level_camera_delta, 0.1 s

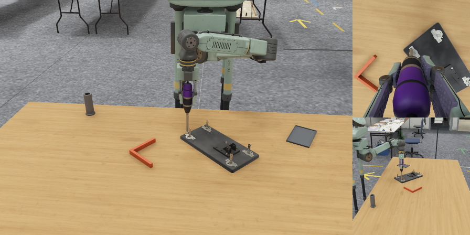R 40 602 1202, 0 100 0, 100 0 0, 36. Base. Camera 788, 0 50 87, 100 1 0

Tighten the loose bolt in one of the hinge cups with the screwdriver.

R501503503500500500485
